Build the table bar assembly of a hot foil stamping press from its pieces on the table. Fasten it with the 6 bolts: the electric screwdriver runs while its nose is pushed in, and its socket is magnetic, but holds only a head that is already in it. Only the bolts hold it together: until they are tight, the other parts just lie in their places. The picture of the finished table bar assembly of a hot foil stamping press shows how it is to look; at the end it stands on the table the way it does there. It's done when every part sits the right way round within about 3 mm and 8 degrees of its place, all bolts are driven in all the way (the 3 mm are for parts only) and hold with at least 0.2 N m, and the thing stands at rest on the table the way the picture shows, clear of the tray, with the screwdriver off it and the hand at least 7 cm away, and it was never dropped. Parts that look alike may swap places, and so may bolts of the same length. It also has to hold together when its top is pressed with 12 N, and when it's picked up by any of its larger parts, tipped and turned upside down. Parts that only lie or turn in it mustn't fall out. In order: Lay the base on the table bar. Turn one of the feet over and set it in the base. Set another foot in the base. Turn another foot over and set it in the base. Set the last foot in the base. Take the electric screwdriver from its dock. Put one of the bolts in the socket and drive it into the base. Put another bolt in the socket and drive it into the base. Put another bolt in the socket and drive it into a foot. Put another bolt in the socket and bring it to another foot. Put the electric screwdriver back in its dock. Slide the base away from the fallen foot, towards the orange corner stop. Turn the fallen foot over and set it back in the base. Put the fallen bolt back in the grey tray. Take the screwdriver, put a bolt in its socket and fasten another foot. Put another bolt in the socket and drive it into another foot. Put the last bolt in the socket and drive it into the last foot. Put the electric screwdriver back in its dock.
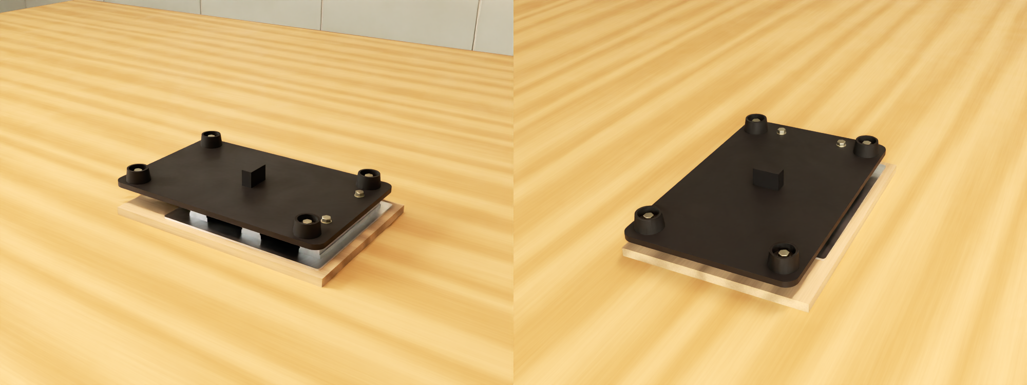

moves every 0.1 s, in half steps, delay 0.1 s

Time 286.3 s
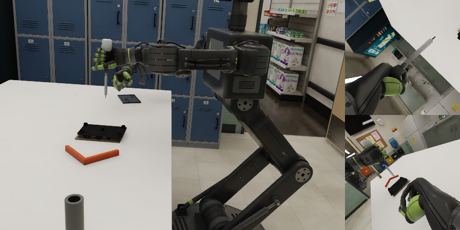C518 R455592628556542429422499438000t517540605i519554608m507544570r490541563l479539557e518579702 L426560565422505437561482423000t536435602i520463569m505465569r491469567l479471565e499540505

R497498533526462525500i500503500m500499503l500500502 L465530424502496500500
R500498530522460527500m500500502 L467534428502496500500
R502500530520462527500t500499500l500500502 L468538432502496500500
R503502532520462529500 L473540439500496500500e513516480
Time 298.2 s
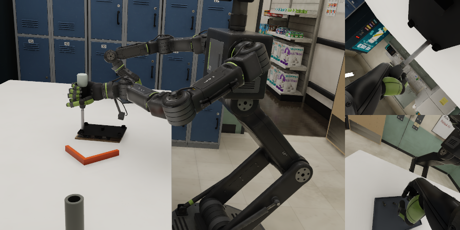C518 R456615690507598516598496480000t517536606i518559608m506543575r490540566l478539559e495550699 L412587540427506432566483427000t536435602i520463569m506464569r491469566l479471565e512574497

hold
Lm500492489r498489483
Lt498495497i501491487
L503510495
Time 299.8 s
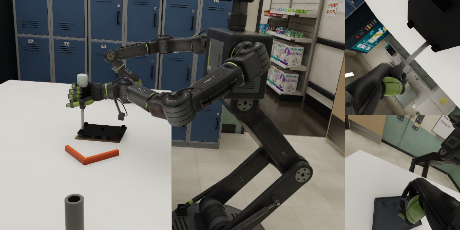C518 R456615690507598516598496480000t517536606i518559608m506543575r490540566l478539559e496550699 L412588540427506432566483427000t535435602i520463569m505465569r491469566l479471565e512574497

hold
Lm501492488
hold
Lr500489483
Lt498495496
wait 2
Lm500493488
L503510493496500501500
L503508493496498501500t498496498r499489483
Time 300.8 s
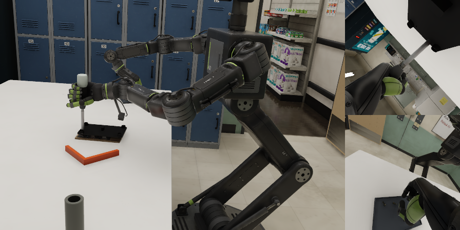C518 R456615690507598516598496480000t517536606i518559608m506543575r490540566l478539559e495550699 L412587540427506432566483427000t535434601i520463569m506464569r491469566l479471565e512574497

L505506493496494501500
L507506493496492499500
L507504493496494499500m499492489
L505504493496496499500
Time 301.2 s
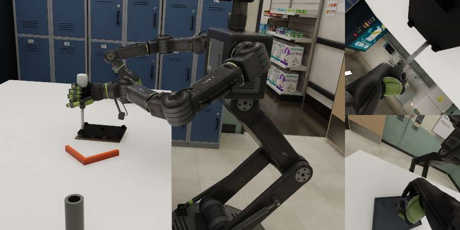C518 R456615690507598516598496480000t517536606i518559608m506543575r490540566l478539559e495550699 L412587539430507429569484430000t535435602i520463569m506464569r491469566l479471565e511575499

L505502495
L503498495496498501500r498489484l498489482
R502496498 L503494495
L503490495m500493488
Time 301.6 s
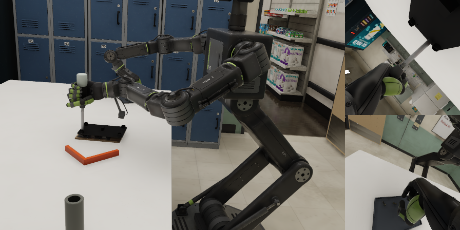C518 R456615690507598516598496480000t517536606i518559608m506543575r490540566l478539559e496550699 L413587539432507427571484431000t535435602i520463569m505464569r491469566l479471565e511575499

L503484495
L504480497
hold
L502494502500502498500
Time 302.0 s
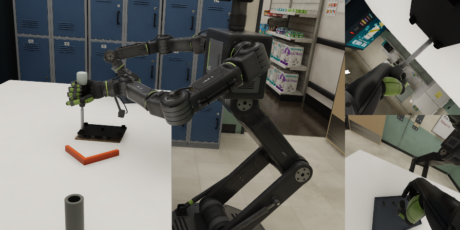C518 R455615690508598516598496480000t517536606i518559608m506543575r490540566l478539559e496550699 L413585538432506427571483432000t535435602i520463569m505464569r491469566l479471565e511574499

L502496500
Lr499489483
Lt499496498l499488482
hold
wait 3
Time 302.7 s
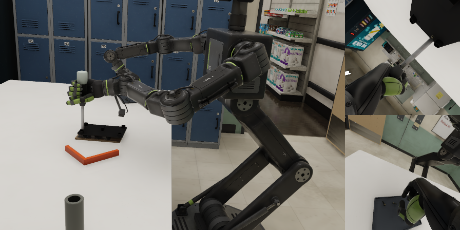C518 R455615690507598516598496480000t517536606i518559608m506543575r490540566l478539559e496550699 L413584538431505428571482432000t536435602i520463569m506464569r491469566l479471565e511573498

Li501491487
hold
hold
hold
Lm501493488
Ll498489482
hold
hold
Lm500493488
Lr499489483
hold
hold
Lt498495497
hold
hold
hold
Lm499493488l499488482
hold
hold
hold
hold
Lm500493488
hold
hold
hold
Ll498489482
hold
hold
hold
Li502491487
hold
hold
hold
hold
Lt498495496
Ll499488482
Lm501493488
hold
hold
Lm500493488
Lt499496498
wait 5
Ll498489482
Lt498496498m499493488
hold
Li501491487
hold
hold
hold
Lm500493488
R504506499500496500500 L502490502
R505524503500492500500 L503476504
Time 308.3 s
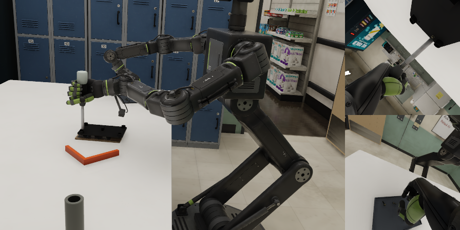C518 R456615690507598516598496481000t517536606i518559608m506543575r490540566l478539559e496551699 L413584539431505428571482432000t535435602i520463569m505464569r491469566l479471565e511573499

R503534504500490500500 L508460511
R501534504500492500500 L515452522502502500500
R503528504500494502500 L523448537502504500500
R504522501 L531446548502506500500
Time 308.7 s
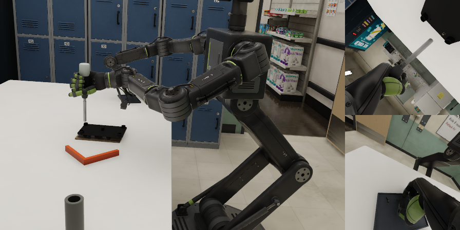C518 R455622691507598516599496486000t517536606i518559608m506543575r490540566l478539559e495553697 L415576542430506428570482431000t535435602i520463569m505464569r491469566l479471565e509571499

R504514499500498500500 L535444558502506500500l499488482e480480519
L537446561500506500500
R502498498 L537448563500506500500
L538454567502508500500
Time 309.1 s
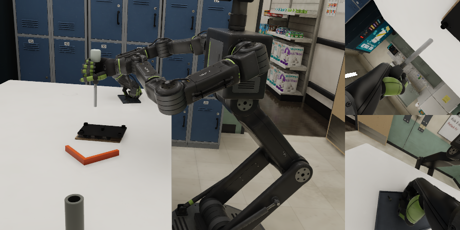C518 R456625691506598516599496488000t517536606i518559608m506543575r490540566l478539559e495554697 L422565556427505432566483427000t535435602i520463569m505464569r491469566l479471565e506567503

L536456570502508500500
L533460572502506500500
L533460576502506500500m501493488
L536460580500506500500e477476562
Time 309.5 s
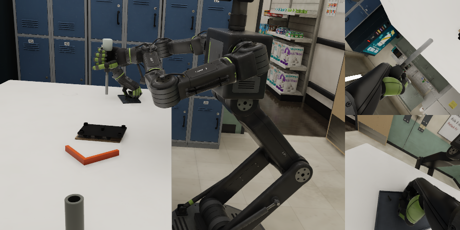C518 R456625691506598516599496488000t517536606i518559608m506543575r490540566l478539559e494555697 L429556572423505437562483423000t535435602i520463569m505464569r491469566l479471565e501565512

L538462579500506500500
L541464573502506500500e480464555
L537470561502506498500m500493488l498489482e480450543
L529472550502506498500e483446535
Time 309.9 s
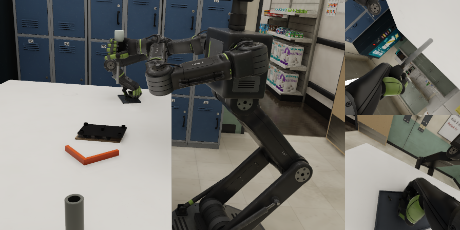C518 R456625691506598516599495488000t517536606i518559608m506543575r490540566l478539559e494554697 L437549589420505440558483420000t535435602i520463569m506464569r491469566l479471565e496559525

L522478541502504500500e488452530
L519482532e491456523
Re498496498 L513486520502502498500e496466515
hold
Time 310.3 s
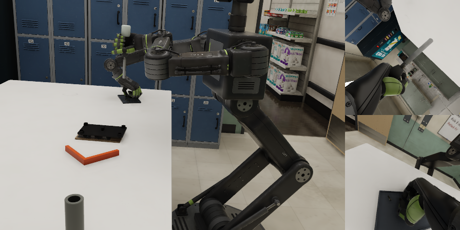C518 R456625691506598516599496488000t517536606i518559608m506543575r490540566l478539559e494555697 L442545598418505443556483419000t535435602i520463569m506464569r491469566l479471565e493546532

hold
Lm499493488
hold
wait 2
Ll499488482
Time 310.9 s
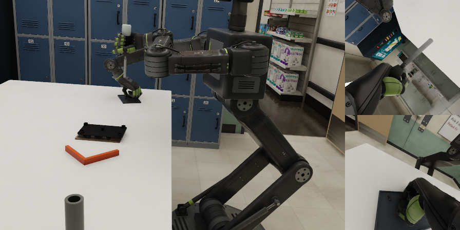C518 R456625691506598516599496488000t517536606i518559608m506543575r490540566l478539559e494554697 L442545598418505443556484418000t535435602i520463569m505464569r491469566l479471565e493546532

hold
R502500500
Ri500500501 Lm500493488
hold
Rt500502499i500498499m500500499
Rt501504499i501497498m500500497r500500497l501500497 Lt498495497
R502498500
Rt500502499m500500497r500500497
Ri500499500m500500497r500500497l500500498 Li502491487l498489482
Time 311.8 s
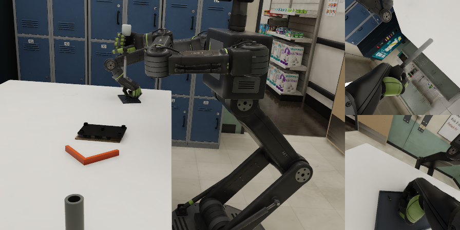C518 R456625691507598516599495488000t518539605i519557606m506544572r490540563l479540557e494554697 L442545598418505443556484419000t535435602i520463569m505464569r491469566l479471565e493546532

Rm500500497l500500498
Ri500499500m500500497r500501498l500500498
Rt500501500i500498500m500500497r500501498l500501498
Rt500498502i500501502m500500506r500501505l500499505
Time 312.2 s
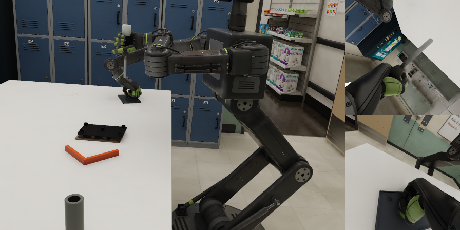C518 R456625691506598516599496488000t518539604i519556606m507544568r490540560l479540555e494554697 L442545598418505443556484418000t535435602i520463569m505464569r491469566l479471565e493546532

Ri499501502r500500506
Rt500503501i500497501
Ri500496500 Lt499495497
Rt500504500
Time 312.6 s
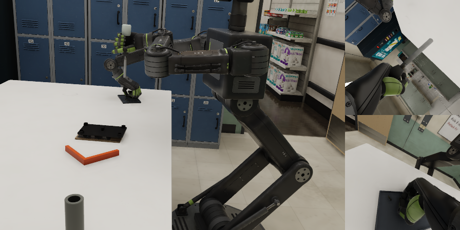C518 R456625691507598516599495488000t518539606i519555608m507543574r490540565l479539559e494554697 L442545598418505443556484419000t535435602i520463569m505464569r491469566l479471565e493546532

Rt500501499i500498499 Ll499488482
Rt500502498i501497498m500500497r500500497l501501498
Lm501493488
Rt501503498i501496498m500500497r500500497l501500497
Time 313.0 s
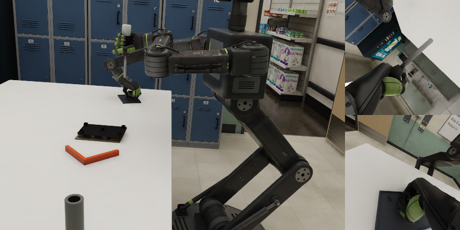C518 R456625691506598516599496488000t518541606i519554608m507543573r490540565l479539559e494554697 L442545598418505443556484419000t536435602i520463569m505464569r491469566l479471565e493546532

Rm500500497r500500497l500500498
Rm500500497l500500498 Lm500493488
Rm500500497r500500497l500500498
Rm500500497r500501498l500501498
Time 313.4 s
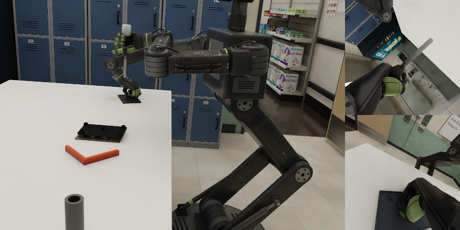C518 R456625691506598516599496488000t518540606i519553608m507544569r490540561l479539556e494554697 L442545598418505443556484419000t536435602i520463569m506464569r491469566l479471565e493546532

Rl500501498
Rm500501498r500501499e510536497 Ll498489482
Rl500501499
R504500499500502500500 Lm499493488
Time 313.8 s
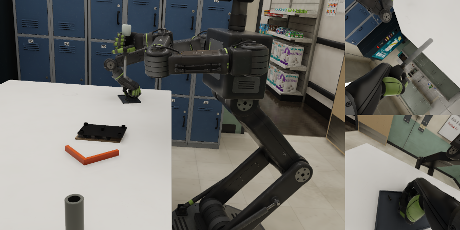C518 R455625691506598516599496488000t518540606i519553608m507544566r490541559l479540553e495557697 L442545598418505443556484418000t536435602i520463569m506464569r491469566l479471565e493546532

R502492500t500504498r499501499
R502486500
R500478500m500500499l500500499e497484505
R500472498 Lt498495498
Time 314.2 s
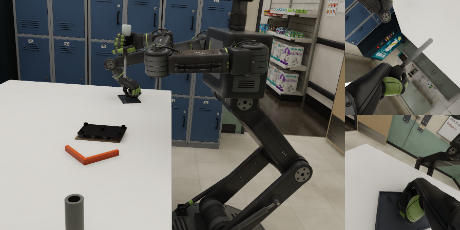C518 R456624691507598516599495487000t518540606i519553608m507545565r490542558l478541553e496558697 L442545598418505443556484418000t536435602i520463569m505464569r491469566l479471565e494546532

R503466492e497476505 Li501491488
R504462483e494468503 Lm500493488
R503470467e490472497
R505484447e484480488
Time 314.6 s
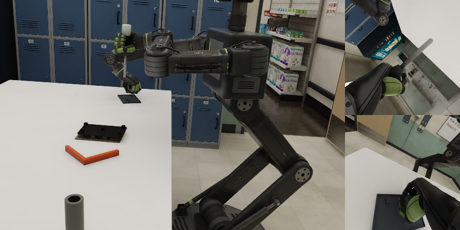C518 R455618690506598516599496487000t518540606i519553608m507545564r490542558l478541552e495552698 L442545598418505443556484419000t535435603i520463569m505464569r491469566l479471565e493546532

R503492435 Lt498495496
R502494431
R505496435e481498479
R504494445
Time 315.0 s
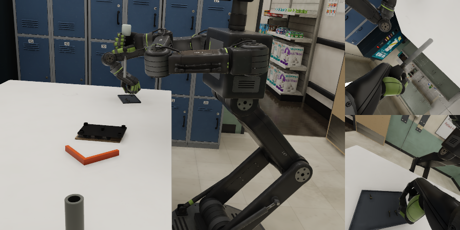C518 R455616677506598516599496487000t518540606i519553608m507545564r490542558l478541552e492550695 L442545598418505443556484419000t535435602i520463569m505464569r491469566l479471565e493546532

R502492457e484492484 Ll499488482
R501494467
R501494482 Li501492487
R503496493
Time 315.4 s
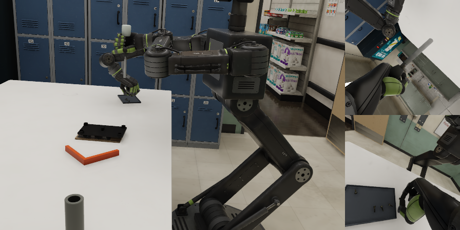C518 R455615667506598517599496487000t518540606i519553608m507545564r490542558l478541552e489549692 L442545598418505443556483419000t535434602i520463569m505464569r491469566l479471565e493546532

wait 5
Ll498488483
Li502492487
hold
Lt498496498
Ll498489482
hold
hold
hold
hold
Lt499496497
Ll499489482
Lm501493488
hold
Rt501504498
Lm500493488
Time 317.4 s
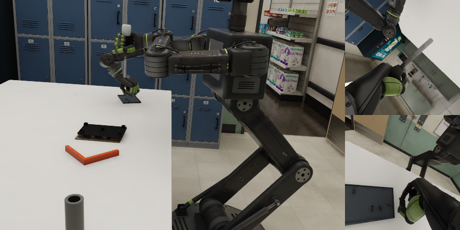C518 R455615666507598516599495487000t518540606i519553608m507545564r490542558l478541552e488549692 L442545598418505443556484419000t536435602i520463569m506464569r491469566l479471565e493546532

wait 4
Lt498496498i501491487
hold
Lm499493488
hold
Ll498489481
hold
hold
hold
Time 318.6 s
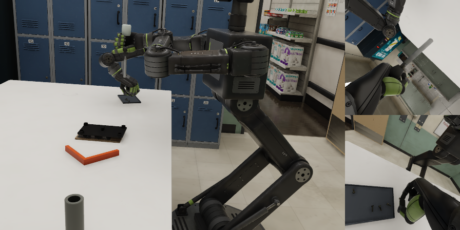C518 R455615666507598516599495487000t518540606i519553608m507545564r490542558l478541552e488549692 L442545598418505443556484419000t535435602i520463569m505464569r491469566l479471565e493546532

hold
Lm500493488
hold
Ll499488481
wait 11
Ri500497499
Lm501493488
hold
hold
hold
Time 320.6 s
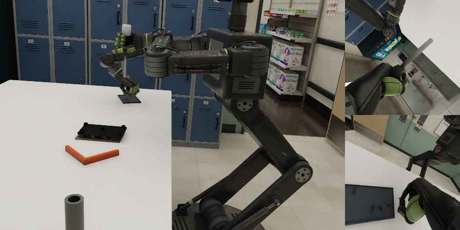C518 R455615666507598516599495487000t518540606i519553608m507545564r490542558l478541552e488549692 L442545598418505443556484419000t535435602i520463569m506464569r491469566l479471565e493546532

Li502492487
Lm500493488
hold
Ll498489482
hold
hold
Lt499495497m499493488
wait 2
Li501492487
hold
R503494493504506499500
R502490488510512499500e490490487
R501488482514518498500
R499486478514522498500e483490480 Ll499489481
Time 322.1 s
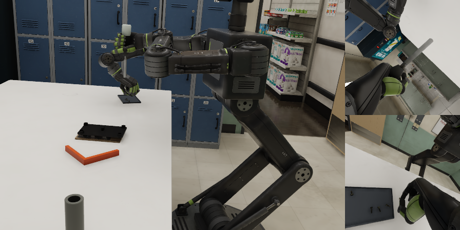C518 R456614666508598519598495482000t518540606i519553608m507545564r490542558l478541552e488548691 L442545598418505443556483419000t536435602i520463569m505464569r491469566l479471565e493546532

R499486478516526496500 Lm500493488
R499482476518528495500
R498482474520528495500
R500484474519528493500e482494472
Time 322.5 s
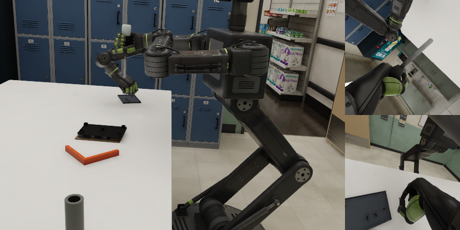C518 R455611661516594529593495463000t518540606i519553608m507545564r490542558l478541552e484547686 L442545598418505443556484419000t536435602i520463569m505464569r491469566l479471565e493546532

R499484476517530492500
R497484478517530492500t501505497e484494472 Lt498495497
R499486476517528490500
R501484476515528490500
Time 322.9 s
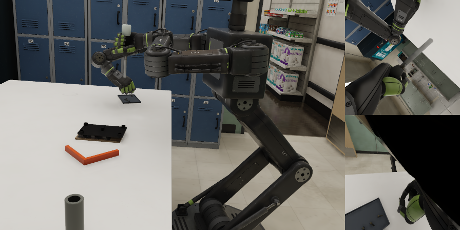C518 R455608656530588536582496443000t518540606i519553608m507545564r490542558l478541552e481546681 L442545598418505443556484419000t536435602i520463569m505464569r491469566l479471565e493546532

R503484477515528490500
R501484480514528488500
R501486480512526488500
R501486480512526488500e489500477
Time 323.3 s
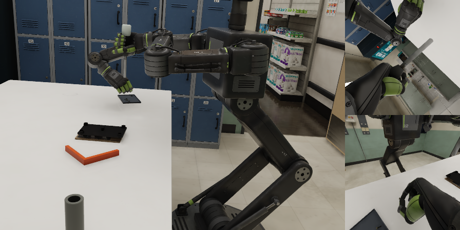C518 R455605652545581538568497426000t518540606i519553608m507545564r490542558l478541552e478547676 L442545598418505443556484419000t535435602i520463569m505464569r491469566l479471565e494546532

R501486480510526486500e488494475
R499486480508524487500
R499488482508524487500e491496477 Lm501492489
R501488482508524487500
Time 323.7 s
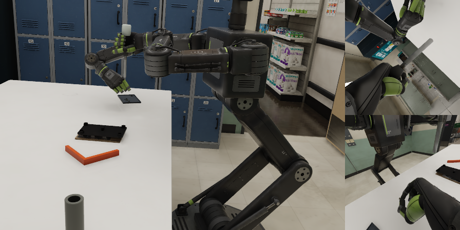C518 R455602647562571533550496413000t518540606i519553608m507545564r490542558l478541552e476546671 L442545598418505443556484419000t535435602i520463569m505464569r491469566l479471565e493546532

R501488482508524487500e491496479
R501488482508524487500
R501488480508524485500e494502485
R505490481506524483500 Lm500493488
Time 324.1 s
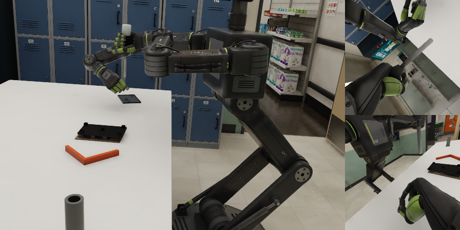C518 R454600643573563526535498406000t518540606i519553608m507545564r490542558l478541552e475545668 L442545598418505443556484419000t535435602i520463569m506464569r491469566l479471565e493546532

R505488481506524483500
R504486483504526483500
R504490483504526483500
R504490483502524486500 Lm499493488
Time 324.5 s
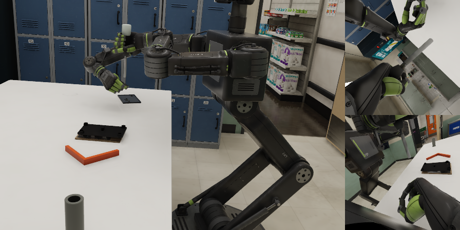C518 R455597638586550511514498401000t518540606i519553608m507545564r490542558l478541552e475547669 L442545598418505443556484418000t535435602i520463569m506464569r491469566l479471565e493547532

R506490483502522486500 Lr498489484
R504490483502520486500 Lt498496498
R504490483500520488500
R503490481500520488500t500505497
